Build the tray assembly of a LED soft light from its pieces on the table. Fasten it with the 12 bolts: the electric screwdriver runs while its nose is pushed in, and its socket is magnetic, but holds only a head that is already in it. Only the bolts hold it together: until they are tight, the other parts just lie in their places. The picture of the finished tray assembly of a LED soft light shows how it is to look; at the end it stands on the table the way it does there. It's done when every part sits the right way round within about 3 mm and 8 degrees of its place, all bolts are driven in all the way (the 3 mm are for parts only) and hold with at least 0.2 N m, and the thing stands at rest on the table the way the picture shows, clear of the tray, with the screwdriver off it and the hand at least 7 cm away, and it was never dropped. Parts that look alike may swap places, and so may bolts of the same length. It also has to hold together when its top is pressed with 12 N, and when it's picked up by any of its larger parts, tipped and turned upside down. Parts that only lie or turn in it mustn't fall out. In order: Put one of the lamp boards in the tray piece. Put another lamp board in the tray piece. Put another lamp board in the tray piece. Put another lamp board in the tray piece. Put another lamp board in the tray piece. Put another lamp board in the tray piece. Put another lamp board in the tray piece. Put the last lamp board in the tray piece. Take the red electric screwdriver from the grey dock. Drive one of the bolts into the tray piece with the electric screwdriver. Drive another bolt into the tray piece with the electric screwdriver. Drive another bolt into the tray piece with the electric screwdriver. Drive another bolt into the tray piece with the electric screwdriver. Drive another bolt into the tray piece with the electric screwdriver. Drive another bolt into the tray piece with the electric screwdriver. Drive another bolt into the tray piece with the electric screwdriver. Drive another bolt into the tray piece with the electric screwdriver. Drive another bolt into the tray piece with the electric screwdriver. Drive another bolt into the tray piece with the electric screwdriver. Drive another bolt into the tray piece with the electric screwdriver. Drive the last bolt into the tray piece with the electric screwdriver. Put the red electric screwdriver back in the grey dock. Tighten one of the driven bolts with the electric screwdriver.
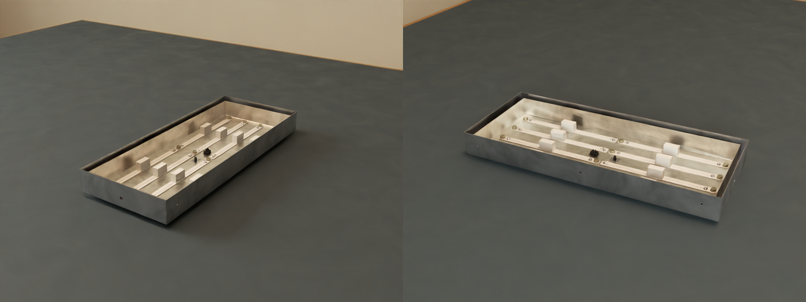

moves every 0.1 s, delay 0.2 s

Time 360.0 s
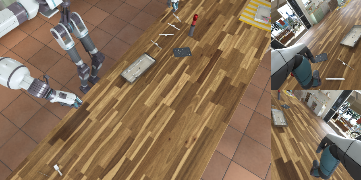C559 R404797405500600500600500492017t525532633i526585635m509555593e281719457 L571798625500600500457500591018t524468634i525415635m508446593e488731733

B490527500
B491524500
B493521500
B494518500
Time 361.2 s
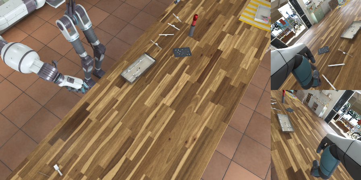C559 R411797428500600500600500492017t525532633i526585635m509555593e288719480 L577798648500600500457500591018t524468634i525415635m508446593e495731757

hold
hold
hold
hold
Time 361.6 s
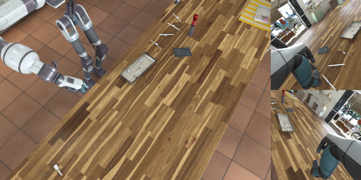C559 R411798428500600500600500492017t525532633i526585635m509555593e288719480 L577798648500600500457500591018t524468634i525415635m508446593e495731757

hold
hold
hold
hold
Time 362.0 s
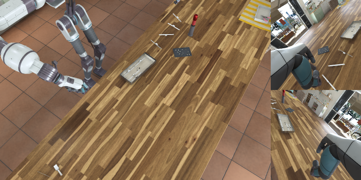C559 R411798428500600500600500492017t525532633i526585635m509555593e288719480 L577798648500600500457500591018t524468634i525415635m508446593e495731757

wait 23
L502500502
L506500507
L512500516500500499500
L520501527501500498500
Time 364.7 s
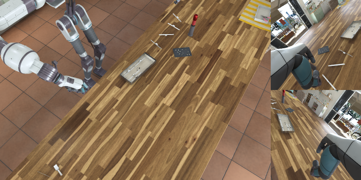C559 R411798428500600500600500492017t525532633i526585635m509555593e288719480 L577798648500600500457500591018t524468634i525415635m508446593e495731757

L527502536502499496500
L530503540503498493500
L530508539505498490500
L526521535506498489500
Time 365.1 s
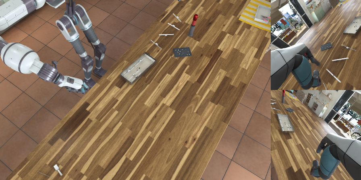C559 R411798428500600500600500492017t525532633i526585635m509555593e288719480 L587798660504600502457500590018t524468634i525415635m508446593e493727758

L520535528506497489500
L515546520506497488500
L511551514506498488500
L507553510506498488500
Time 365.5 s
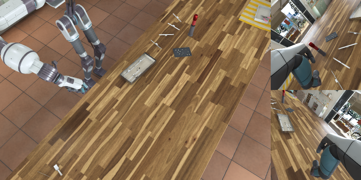C559 R410798428500600500600500492017t525532633i526585635m509555593e288719480 L597808674518598510453500588018t524468634i525415635m508446593e492722759

L504554507506498488500
L502554505506498488500
L500554503506498489500
L500551501505498491500
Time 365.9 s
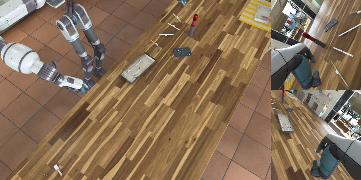C559 R411798428500600500600500492017t525532633i526585635m509555593e288719480 L601830679533592519451500587018t524468634i525415635m508446593e493730758

L499547500503499494500
L499539499
L500528499501500498500
L500518499
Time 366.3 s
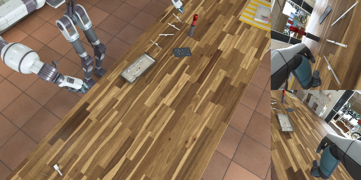C559 R411798428500600500600500492017t525532633i526585635m509555593e288720480 L602850681542587525449500586018t524468634i525415635m508446593e493745756

L500510499
L499504499
hold
hold
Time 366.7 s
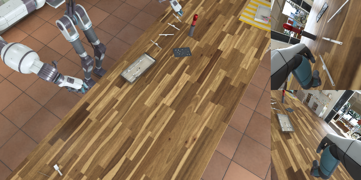C559 R411797428500600500600500492017t525532633i526585635m509555593e288719480 L602857680543587526449500586018t524468634i525415635m508446593e492752755

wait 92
L501502500
L502505500
L502510500
L503514501
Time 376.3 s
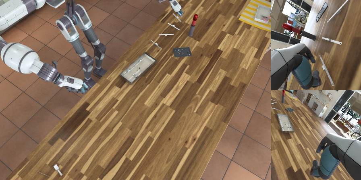C559 R411798428500600500600500492017t525532633i526585635m509555593e288719480 L602857680543587526449500586018t524468634i525415635m508446593e492753755

L503514502
L503510501
L501507500
L498508499
